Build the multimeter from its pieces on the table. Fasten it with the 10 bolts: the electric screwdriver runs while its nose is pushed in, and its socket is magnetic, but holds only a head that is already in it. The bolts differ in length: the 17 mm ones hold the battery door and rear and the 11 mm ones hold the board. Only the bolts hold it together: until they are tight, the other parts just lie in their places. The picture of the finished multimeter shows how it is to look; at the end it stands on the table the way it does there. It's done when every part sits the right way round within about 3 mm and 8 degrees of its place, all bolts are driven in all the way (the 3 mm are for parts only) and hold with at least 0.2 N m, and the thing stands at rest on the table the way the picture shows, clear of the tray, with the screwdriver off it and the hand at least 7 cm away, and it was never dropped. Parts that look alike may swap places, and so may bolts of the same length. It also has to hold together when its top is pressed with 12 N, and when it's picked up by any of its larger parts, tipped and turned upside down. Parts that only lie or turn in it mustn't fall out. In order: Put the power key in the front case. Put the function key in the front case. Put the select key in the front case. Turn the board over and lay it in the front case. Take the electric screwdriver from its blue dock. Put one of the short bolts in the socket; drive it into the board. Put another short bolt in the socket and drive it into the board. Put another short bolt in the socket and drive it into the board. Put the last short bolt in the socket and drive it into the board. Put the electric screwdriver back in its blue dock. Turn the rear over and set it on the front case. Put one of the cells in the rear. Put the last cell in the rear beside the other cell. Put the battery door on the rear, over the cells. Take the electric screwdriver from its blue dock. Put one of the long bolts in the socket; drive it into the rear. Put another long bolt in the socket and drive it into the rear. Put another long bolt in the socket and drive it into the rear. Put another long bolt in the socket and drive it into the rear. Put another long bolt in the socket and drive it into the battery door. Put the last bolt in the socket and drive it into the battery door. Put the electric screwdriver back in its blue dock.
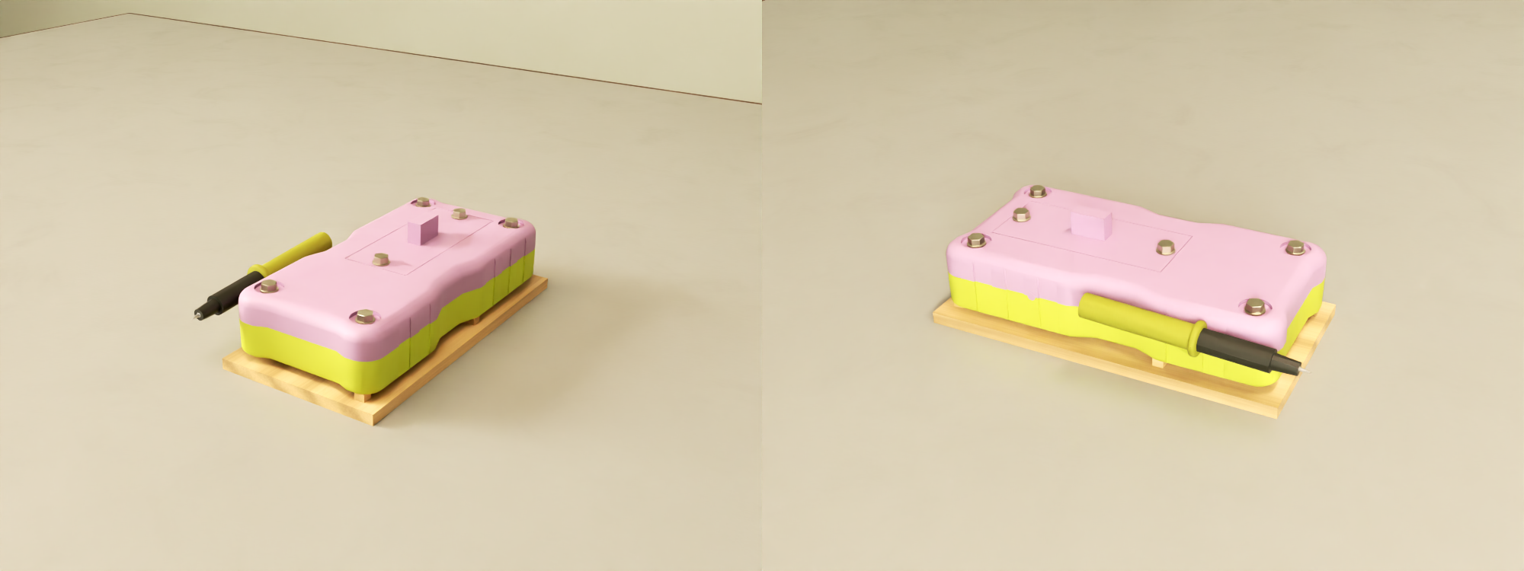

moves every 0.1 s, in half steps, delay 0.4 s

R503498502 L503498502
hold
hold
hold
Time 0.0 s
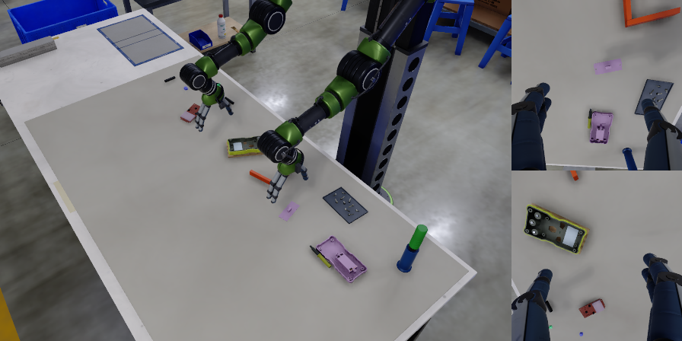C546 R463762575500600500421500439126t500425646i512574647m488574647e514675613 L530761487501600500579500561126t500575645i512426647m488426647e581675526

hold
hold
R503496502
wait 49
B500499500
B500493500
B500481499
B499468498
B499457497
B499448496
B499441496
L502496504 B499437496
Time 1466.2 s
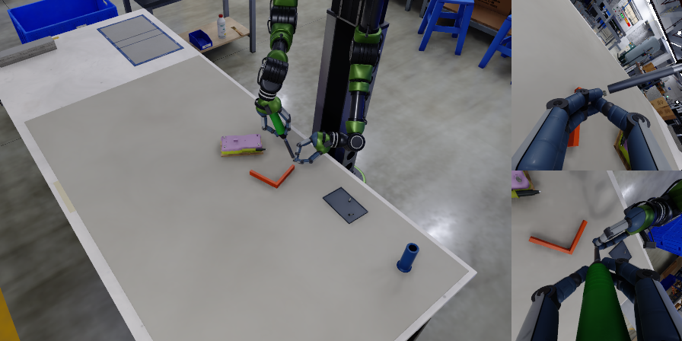C546 R525750543541590483591459504015t500484645i512515646m488516646e530692639 L542782540418531453445434551000t500501642i512499644m488499644e605708610

R503500502
R503500502504506498500 L500496503
R503500505512526494500
R503502505520546490500m500479491
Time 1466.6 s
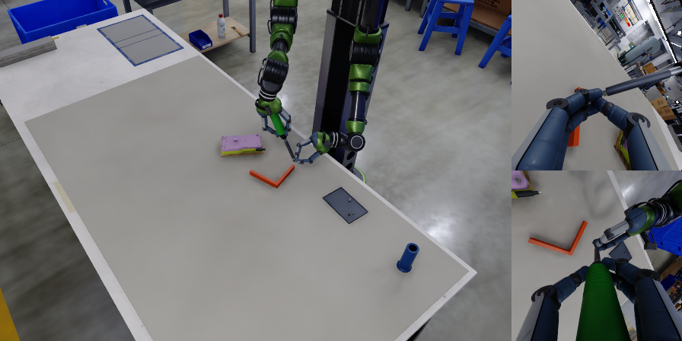C546 R526751544541590483591459505015t500484645i512515646m488516646e530692640 L542782540418531453445434551000t500501642i512499644m488499644e605708610

R503502505526558490500i500485494 Lt500478485
R502502504526560490500
R503500502526558490500
R503500502519542492500
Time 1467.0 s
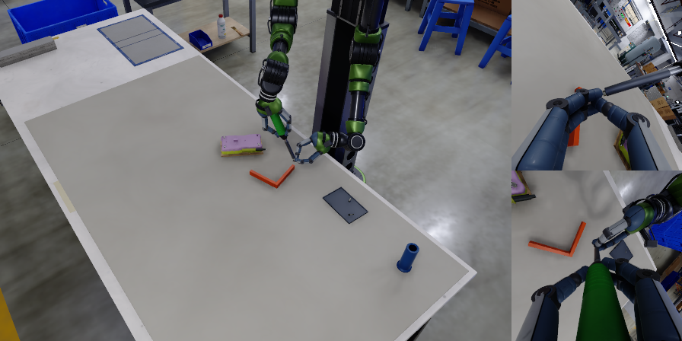C546 R526751544541589483590457491015t500484645i512515646m488516646e530690637 L542782540418532453445434551000t500500642i512499644m488499644e605708610

R503500502503504500500
R502502504485468506500
R501502506476444511500
R501502506473438512500
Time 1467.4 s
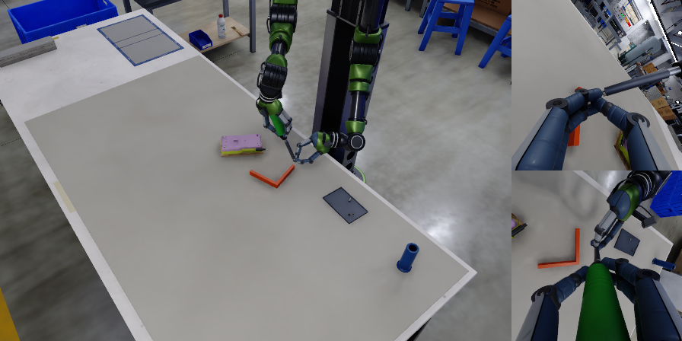C546 R526751544541589482578455456015t500484645i512515646m488516646e528686631 L542782540418532453445434551000t500500642i512499644m488499644e605708610

R502502504473436512500
R502502501473436512500
R502502501473436512500
R503500502470436512500
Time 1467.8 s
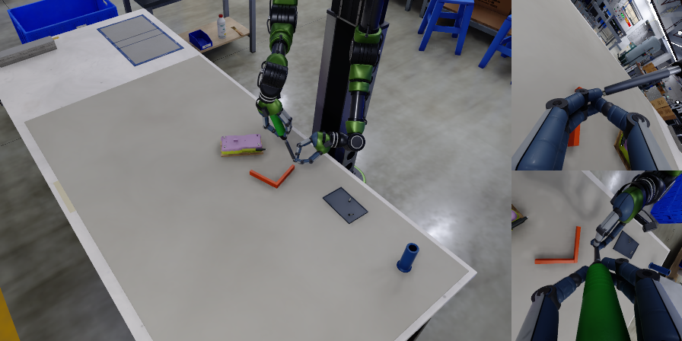C546 R526751544541590483588456480015t500484645i512515646m488516646e529689636 L542782540418532453445434551000t500500642i512499644m488499644e605708610

R503500502470436512500
R502500504473438512500
R502500504474442510500
R500502503482462506500
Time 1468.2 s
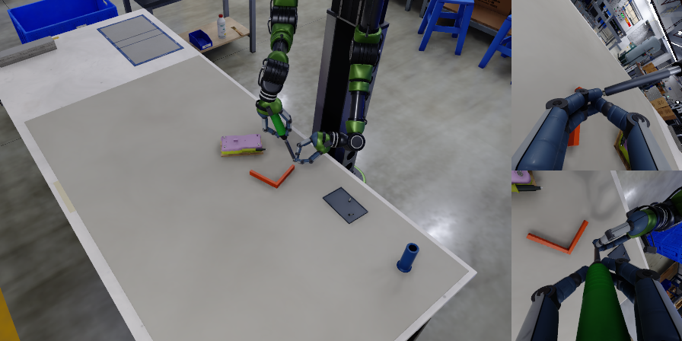C546 R526751543541590484590462521015t500484645i512515646m488516646e530693642 L542782540418532453445434551000t500500642i512499644m488499644e605708610

R500504503497498500500
R500504503515534494500
R502502504523554490500t500522490m500479490
R502500504526562490500
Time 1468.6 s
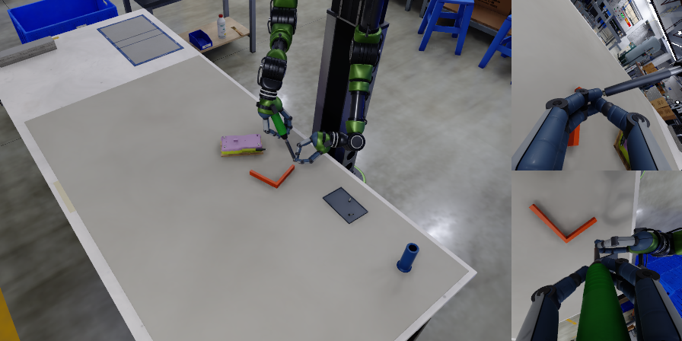C546 R526751543541590485579474555015t500484645i512515646m488516646e530696647 L542782540418532453445434551000t500500642i512499644m488499644e605708610

R503500505526560490500
R503500505523552490500
R503502505515534494500
hold
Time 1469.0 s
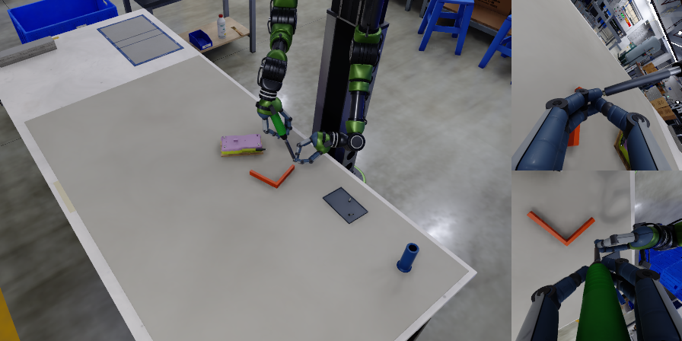C546 R526751543541590483590464526015t500484645i512515646m488516646e530694644 L542782540418532453445434551000t500500642i512499644m488499644e605708610

hold
hold
hold
hold
